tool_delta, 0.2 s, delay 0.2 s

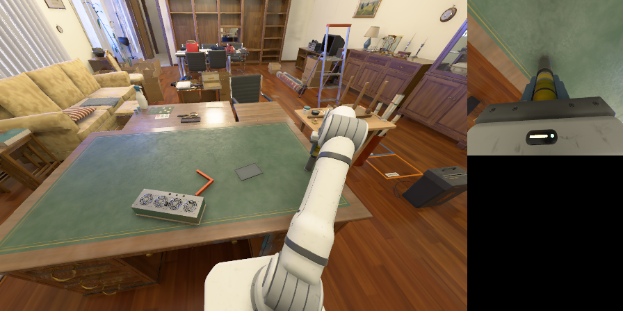R 465 574 670, -1 100 1, -93 -1 36, 32. Base. Camera 709, 0 66 75, 100 0 0

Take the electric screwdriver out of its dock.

R501498475501500500468 B500500500
